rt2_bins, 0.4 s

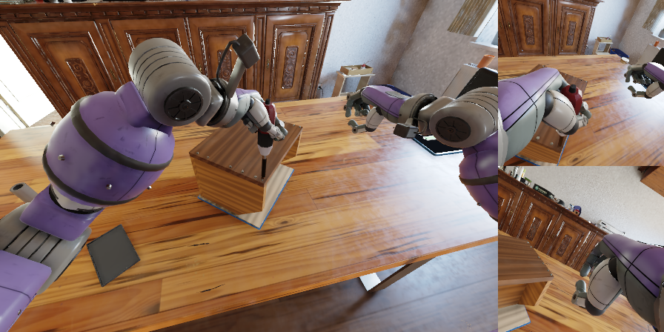R 539 -350 302, 52 13 -85, 85 0 52, 1, tips 18 35 107, 18 59 108, 6 43 74, -10 40 66. L 467 -142 342, -16 -68 -71, -98 17 5, 0, tips 14 -42 122, 23 -46 124, 6 -48 124, -10 -44 55. Base. Head -12 44. Camera 166 -17 560, 71 -15 -69, -21 -98 0

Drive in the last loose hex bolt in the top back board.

0 128 128 128 128 128 128 251 128 128 128 128 128 128 128 128 128 128 128 128 128 128 125 128 128 128 255 128 128 128 128 128 128 128 128 128 128 128 128 128 128 128 128 128
